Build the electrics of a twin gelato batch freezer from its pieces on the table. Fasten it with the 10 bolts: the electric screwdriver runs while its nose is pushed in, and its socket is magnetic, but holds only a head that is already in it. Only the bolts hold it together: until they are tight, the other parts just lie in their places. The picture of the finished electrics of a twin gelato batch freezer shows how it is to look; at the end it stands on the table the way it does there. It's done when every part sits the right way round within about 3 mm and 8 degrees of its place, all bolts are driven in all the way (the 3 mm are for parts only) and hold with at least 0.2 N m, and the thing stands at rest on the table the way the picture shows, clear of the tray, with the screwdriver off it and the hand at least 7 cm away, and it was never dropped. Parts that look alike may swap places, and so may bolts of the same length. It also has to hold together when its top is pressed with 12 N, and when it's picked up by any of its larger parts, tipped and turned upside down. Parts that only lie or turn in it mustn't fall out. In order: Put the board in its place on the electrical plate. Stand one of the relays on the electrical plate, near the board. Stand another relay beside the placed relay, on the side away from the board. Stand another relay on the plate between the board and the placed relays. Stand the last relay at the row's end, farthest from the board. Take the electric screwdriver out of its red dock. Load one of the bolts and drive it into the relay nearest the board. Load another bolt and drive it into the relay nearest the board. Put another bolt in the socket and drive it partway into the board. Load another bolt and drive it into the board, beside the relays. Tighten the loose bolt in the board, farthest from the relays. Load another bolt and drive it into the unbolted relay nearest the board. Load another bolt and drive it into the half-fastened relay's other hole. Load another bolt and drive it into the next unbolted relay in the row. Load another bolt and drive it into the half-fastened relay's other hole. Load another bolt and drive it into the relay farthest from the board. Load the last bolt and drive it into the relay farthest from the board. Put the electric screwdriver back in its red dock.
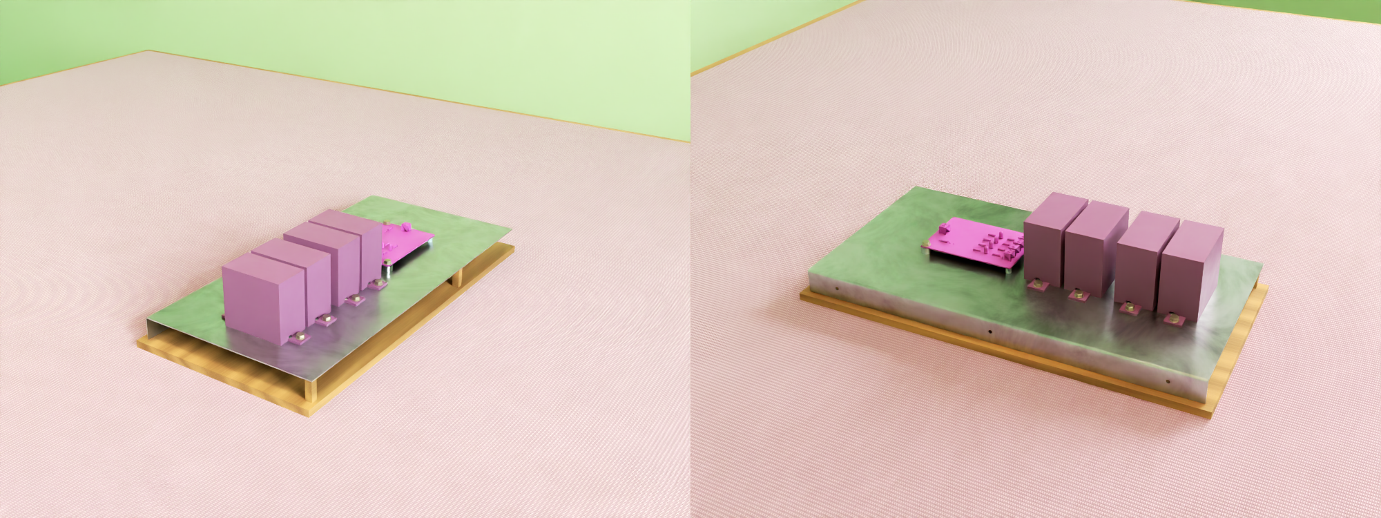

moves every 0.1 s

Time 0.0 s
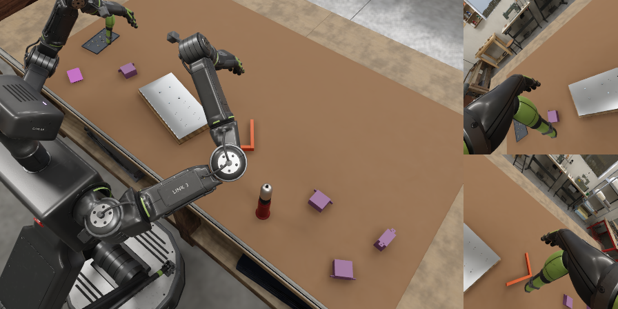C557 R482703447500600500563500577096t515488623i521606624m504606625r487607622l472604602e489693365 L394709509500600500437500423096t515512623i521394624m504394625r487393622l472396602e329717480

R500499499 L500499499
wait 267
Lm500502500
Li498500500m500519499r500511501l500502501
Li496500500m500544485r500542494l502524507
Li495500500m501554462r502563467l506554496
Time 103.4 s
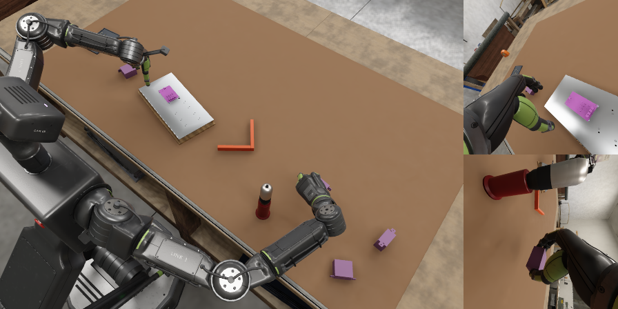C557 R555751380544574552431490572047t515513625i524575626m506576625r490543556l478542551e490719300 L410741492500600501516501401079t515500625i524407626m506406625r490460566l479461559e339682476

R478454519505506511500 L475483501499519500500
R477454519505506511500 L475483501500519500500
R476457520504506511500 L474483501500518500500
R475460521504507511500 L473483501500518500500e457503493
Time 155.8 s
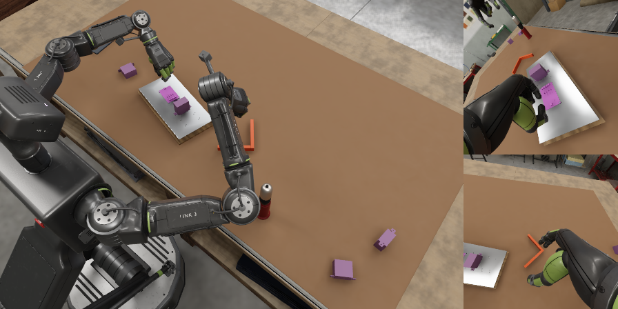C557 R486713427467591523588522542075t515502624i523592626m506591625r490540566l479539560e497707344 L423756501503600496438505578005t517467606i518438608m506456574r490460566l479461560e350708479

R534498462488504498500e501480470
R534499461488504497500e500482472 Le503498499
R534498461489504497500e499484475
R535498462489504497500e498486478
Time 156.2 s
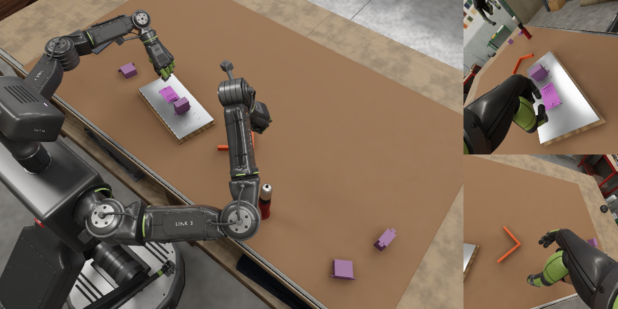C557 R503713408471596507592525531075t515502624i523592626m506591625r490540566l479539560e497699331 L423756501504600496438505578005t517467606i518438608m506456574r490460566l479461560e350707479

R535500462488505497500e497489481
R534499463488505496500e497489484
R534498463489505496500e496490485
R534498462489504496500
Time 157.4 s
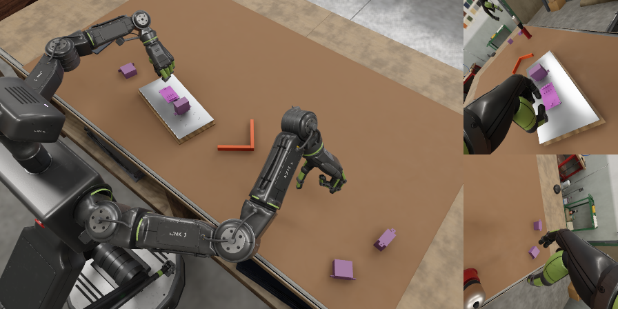C557 R549716360485593465599516501075t515502624i523592626m506591625r490540566l479539560e494695316 L423756501503600496438505578005t517467606i518438608m506456574r490460566l479461560e350708479

R527524471491503495500
R524530473492503495500
R523534474492503495500
R523536474493503495500e499510492
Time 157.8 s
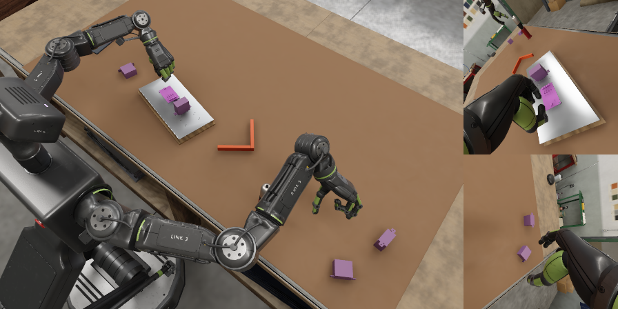C557 R561730348489588454599510495075t515502624i523592626m506591625r490540566l479539560e494700313 L423756501503600497438505578005t517467606i518438608m506456574r490460566l479461560e350708479

R523536474493502495500
R523535474493502495500
R522536475493503495500
R519537477494502496500
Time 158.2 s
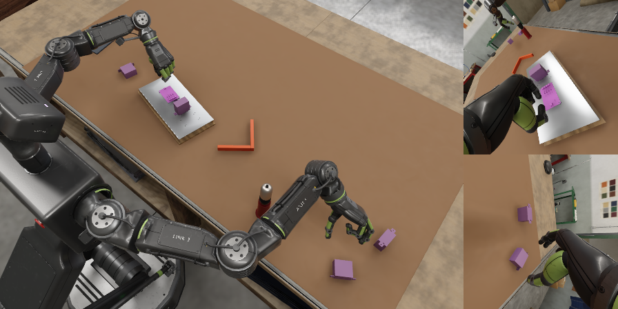C557 R571746336492584446600503490075t515502624i523592626m506591625r490540566l479539560e495704311 L423756501503600497438505578005t517467606i518438608m506456574r490460566l479461560e350707479

R513536481496501497500
R507532485498501498500
R502523490499501498500
R499515495
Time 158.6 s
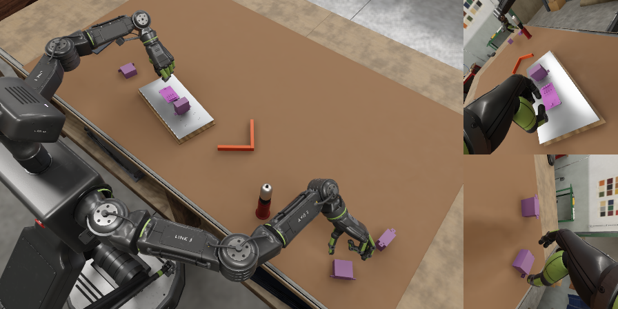C557 R575759330494582443599500489075t515502624i523592626m506591625r490540566l479539560e495709311 L423756501503600497438505578005t517467606i518438608m506456574r490460566l479461560e350707479

R498507498
hold
hold
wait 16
R499500499
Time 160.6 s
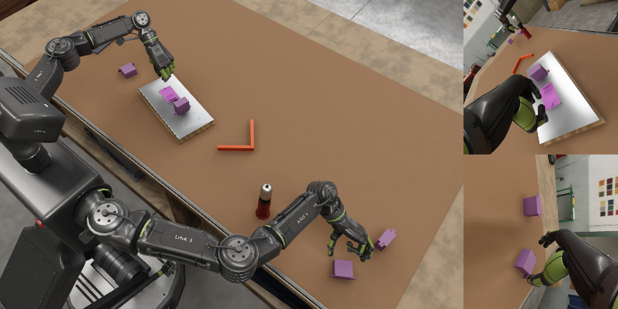C557 R574761330494582443599500489075t515502624i523592626m506591625r490540566l479539560e494710311 L423756501503600496438505578005t517467606i518438608m506456574r490460566l479461560e350707479

R499502497
R498506495
R497510493
R497513492500501500500
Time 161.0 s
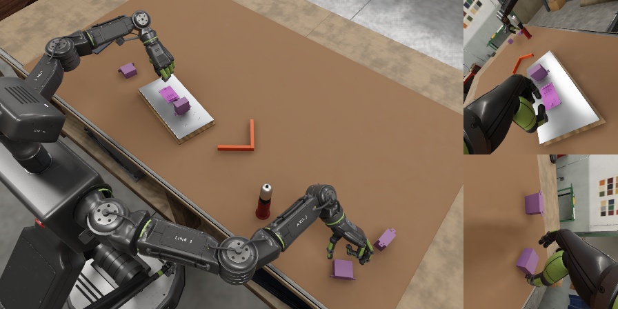C557 R574764328494582443599500489075t515502624i523592626m506591625r490540566l479539560e494711310 L423756501503600496438505578005t517467606i518438608m506456574r490460566l479461560e350707479

R498515492
R499514494
R499511496
R499507499
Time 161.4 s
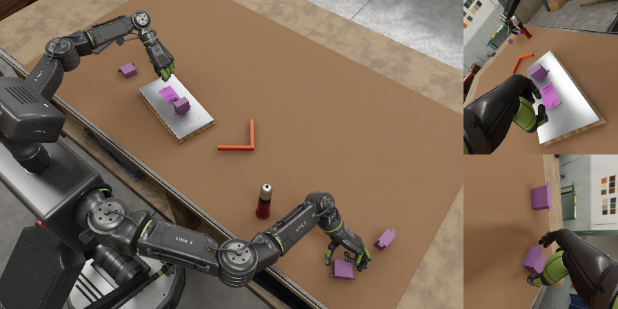C557 R574770326493582443599500488075t515502624i523592626m506591625r490540566l479539560e494712309 L423756501503600496438505578005t517467606i518438608m506456574r490460566l479461560e350707479

R499504500
R499501500
hold
R498499500
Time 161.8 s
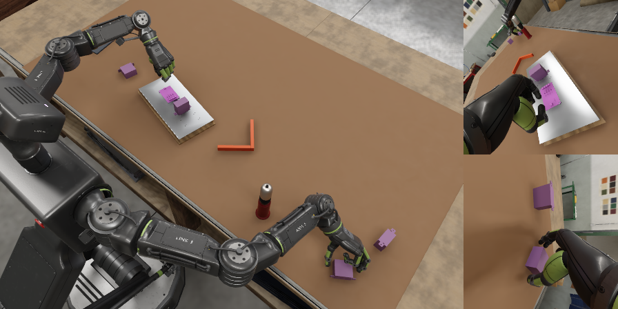C557 R574772326493582443599500488075t515502624i523592626m506591625r490540566l479539560e494713309 L423756501503600496438505578005t517467606i518438608m506456574r490460566l479461560e350707479

Rt500505500i500496500m500495500
R499498500
Rt500505500i500496500m500495500
Rt500505500i500496500m500495500
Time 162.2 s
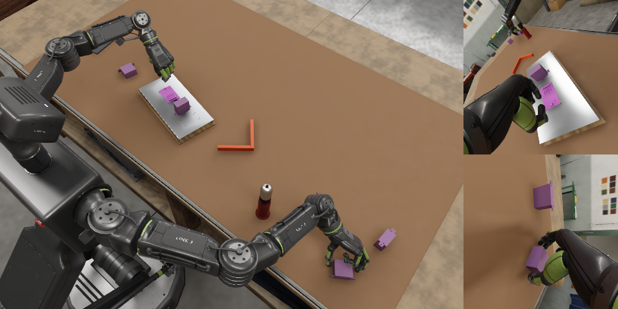C557 R574772326493582443599500488066t515507624i523588626m506586625r490540566l479539560e494713309 L423756501503600496438505578005t517467606i518438608m506456574r490460566l479461560e350707479

Rt500505500i500496500m500495500
Rt500505500i500496500m500495500
Rt500505500i500495500m500495500
Rt500504500i500495500m500495500
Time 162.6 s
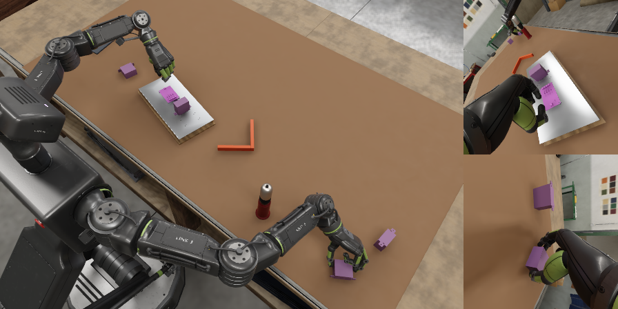C557 R574772326493582443599500488055t515512624i523583626m506581625r490540566l479539560e494713309 L423756501503600496438505578005t517467606i518438608m506456574r490460566l479461560e350707479

Rt500504500i500495500m500495500
Rt500499500i500495500m500495500
Ri500495500m500501500
Ri500495500m500501500
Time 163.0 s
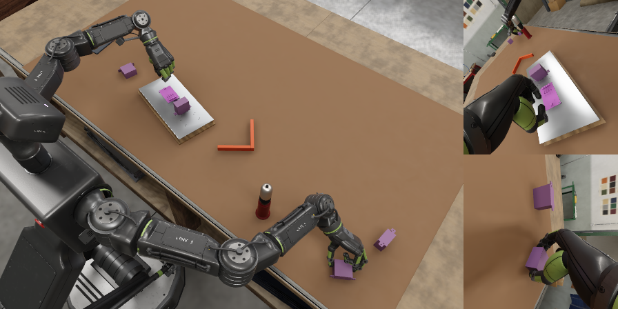C557 R574772326493582443599500488050t515512624i523576626m506578625r490540566l479539560e494713309 L423756501503600496438505578005t517467606i518438608m506456574r490460566l479461560e350707479

Rt500503500i500499500m500498500
Rt500509499i500498499m500495499r500501499l500500498
Rt501514499i500496499m500493499r500500497l500500497
Rt501514498i500494499
Rt501514498i499493499m500493498r500500497l501500497
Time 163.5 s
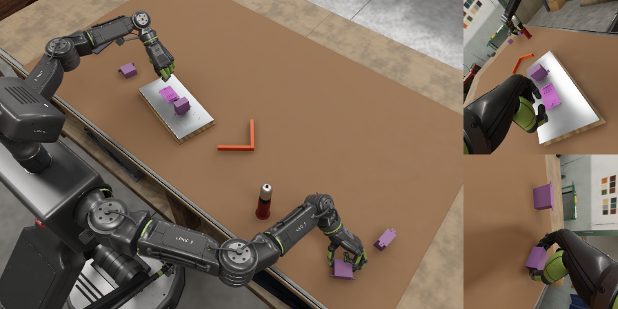C557 R574772326493582443599500488047t515514624i524576625m506576625r490540563l479539557e494713309 L423756501503600496438505578005t517467606i518438608m506456574r490460566l479461560e350707479

Rr500500497
Rr500500497l500500498
Rr500500497l500500498
Rl500500498
Rr500501497l500501498
hold
Rl500501499
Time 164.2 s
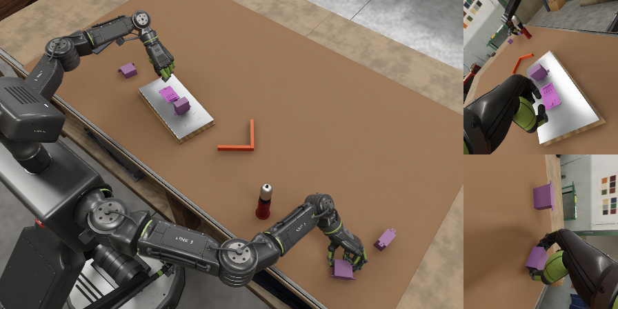C557 R574772326493582443599500488047t516514624i523576625m506576625r490541557l479541552e494713309 L423756501503600496438505578005t517467606i518438608m506456574r490460566l479461560e350707479

Rr499501499l500501499
Ri500493499
Rr500501499l500501499
Rr500501499
R499497500r500502499
R499495500
R498489500
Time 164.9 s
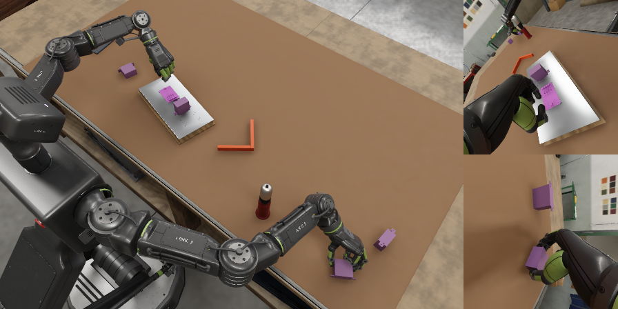C557 R574771326493582443599500488047t516514624i524576625m506576625r490543556l479542551e494713309 L423756501503600496438505578005t517467606i518438608m506456574r490460566l479461560e350707479

R497484500
R495477502
R493470505501499501500
R490463509503499502500
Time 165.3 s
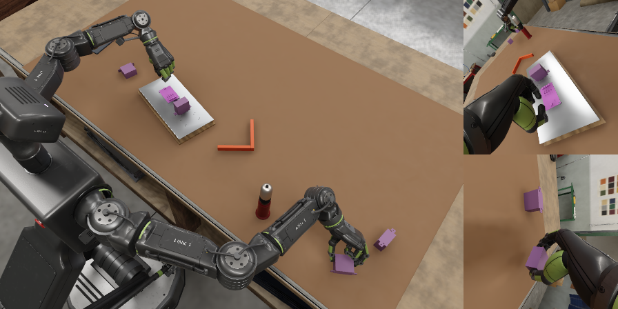C557 R573763327493582444599500489047t516514624i524576625m506576625r490543556l479542551e493710307 L423756501503600496438505578005t517467606i518438608m506456574r490460566l479461560e350707479

R487459512505499503500
R483456517506498503500
R480454521506498504500e500486500
R479454523506498504500
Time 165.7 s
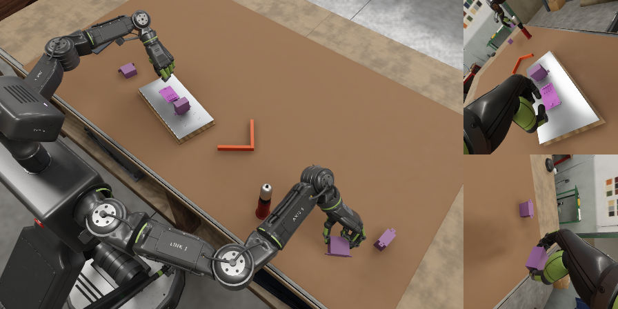C557 R565742335490587452599507492047t516514624i524576625m506576625r490543556l479542551e492706305 L423756501503600496438505578005t517467606i518438608m506456574r490460566l479461560e351707479

R479454523507498504500
R479455522507498504500
R479454522507498504500
R478456523507498505500e502484513
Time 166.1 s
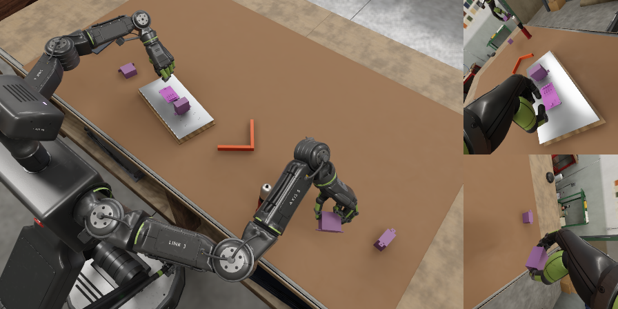C557 R556723345487591461599513496047t516514624i524576625m506576625r490543556l479542551e493701307 L423756501503600497438505578005t517467606i518438608m506456574r490460566l479461560e351707479

R477460525507498505500
R474466527508497504500
R473473530510497504500
R471482532511497505500
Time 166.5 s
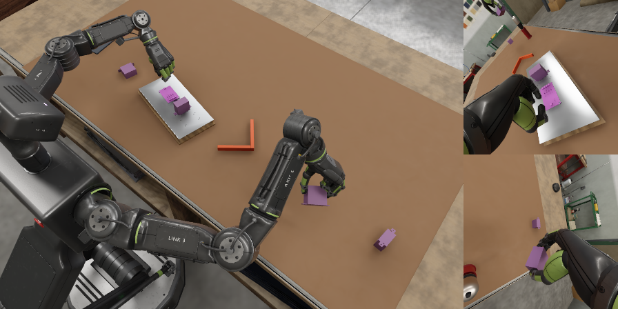C557 R545711358482595473598519503047t516514624i524576625m506576625r490543556l479542551e494695312 L423756501503600496438505578005t517467606i518438608m506456574r490460566l479461560e351707479

R468489534511496506500
R466495535512496506500e500498504
R465498536513496505500
R464498536513496505500
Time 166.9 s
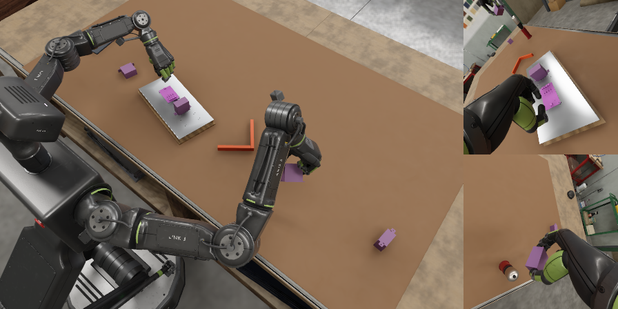C557 R530709374476596488596525513047t516514624i524576625m506576625r490543556l479542551e494695314 L423756501503600496438505578005t517467606i518438608m506456574r490460566l479461560e351707479

R463497537513496505500
R463498538514496505500
R463499538514495505500e501501505
R464499539514495504500
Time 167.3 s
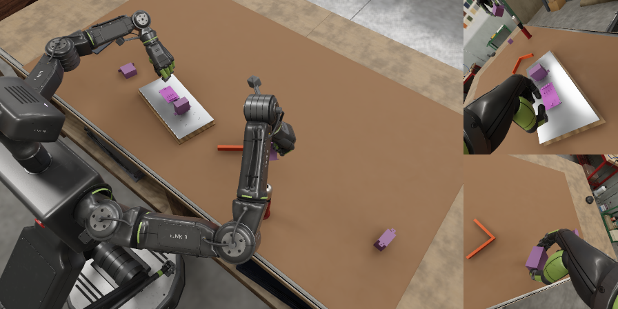C557 R515709391470595505593528525047t516514624i524576625m506576625r490543556l479542551e495696317 L423756501503600496438505578005t517467606i518438608m506456574r490460566l479461560e351707479

R464499539514496504500
R464500539514496504500i499493499
R465501539514496504500
R465500539514496503500
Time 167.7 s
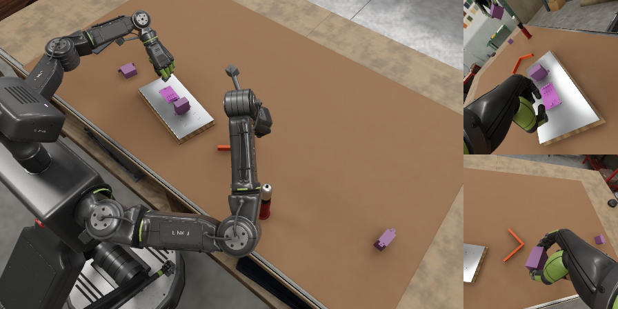C557 R499709408464590522589527536047t516514624i524576625m506576625r490543556l479542551e496697321 L423756501503600496438505578005t517467606i518438608m506456574r490460566l479461560e351707479

R465500539514496503500e502502512
R465500538514496503500
R466500537514497502500
R467504536514497502500
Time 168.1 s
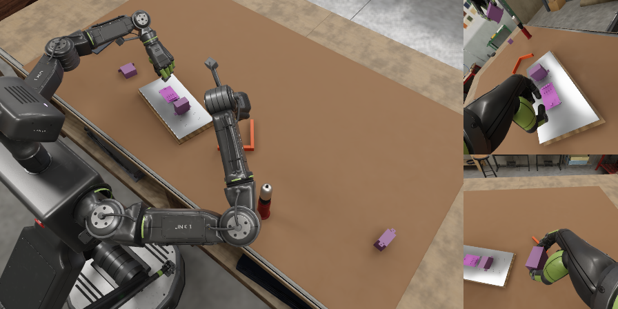C557 R486709423459584536587523545047t516514624i524576625m506576625r490543556l479542551e497699327 L423756501503600496438505578005t517467606i518438608m506456574r490460566l479461560e350707479

R467509535514497502500
R469515534513497502500
R471522533512497501500e501514515
R473529531512498501500
